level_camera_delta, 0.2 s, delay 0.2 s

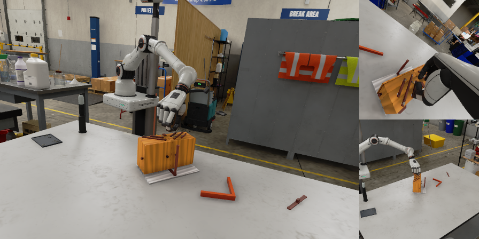R -2 335 883, -4 100 -6, -46 -7 -88, 1, tips 24 50 154, 26 83 157, 9 62 105, -14 57 94, -30 55 85. Base. Camera 503, 3 30 95, 100 -10 0

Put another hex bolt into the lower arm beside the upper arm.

R508513496499501500501t500500500i500500500m500500500r500500500l499501499 B500500500
